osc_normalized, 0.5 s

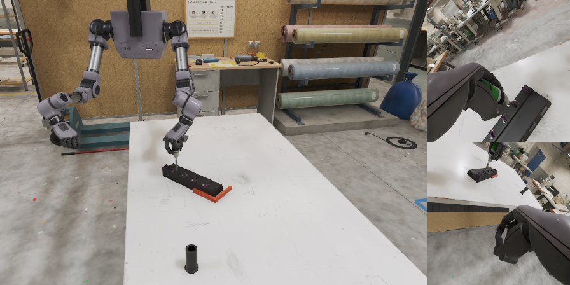R 581 -230 145, 0 0 -100, 50 87 0, 0, tips 15 41 108, 21 50 110, 5 43 70, -11 41 62, -27 38 56. L 600 267 169, -6 6 -100, -56 82 8, 27, tips 14 -25 124, 22 -67 125, 5 -68 125, -12 -43 56, -28 -40 51. Base. Camera 1828 465 831, -89 -1 -45, -3 100 2

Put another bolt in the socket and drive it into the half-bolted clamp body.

[0.000, 0.000, 0.000, 0.000, 0.000, 0.000, 0.99, 0.000, 0.000, 0.000, 0.000, 0.000, 0.000, 0.000, 0.000, 0.000, 0.000, 0.000, 0.000, 0.000, 0.000, 0.000, -0.008, 0.014, 0.000, 0.000, 0.000, 0.000, 0.74, 0.000, 0.000, 0.000, 0.000, 0.000, 0.000, 0.000, 0.006, 0.000, 0.000, 0.000, 0.000, 0.000, 0.000, 0.000, 0.000, 0.000, 0.000]
